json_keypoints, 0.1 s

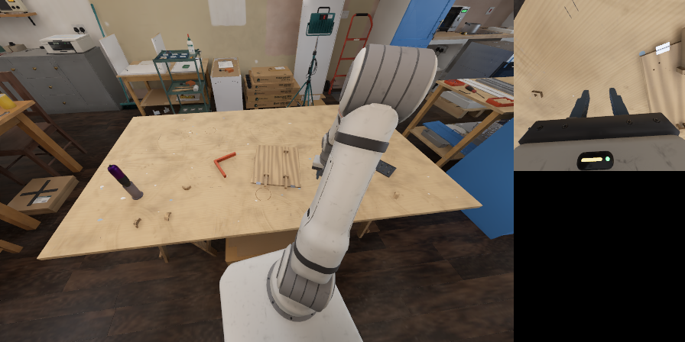R 415 -293 66, 5 -16 -99, 63 77 -9, 37. Base. Head -14 48. Camera 0 131 675, 65 -17 -74, -25 -97 0
{"arm": {"points": [408.4, -273.9, 184.6, 396.9, -315.2, 69.0, 433.0, -271.4, 63.8]}, "base": [0.0, 0.0, 0.000], "head": [-0.252, 0.836]}

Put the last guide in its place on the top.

{"arm": {"points": [371.6, -301.4, 182.5, 373.4, -352.9, 70.4, 412.5, -311.5, 66.6]}}
